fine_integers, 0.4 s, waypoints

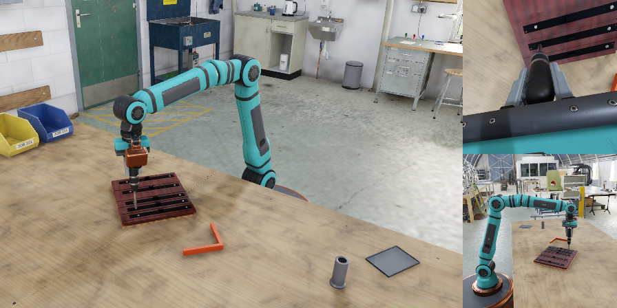R 770 -134 179, 0 0 -100, -81 58 0, 32. Base. Camera 1671 808 858, -77 -47 -43, -54 84 5
77017,-13373,17917,-14316,27924,16,3179,0,0,0

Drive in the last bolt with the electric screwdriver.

77017,-13373,17517,-14278,27980,84,0,0,-60,0
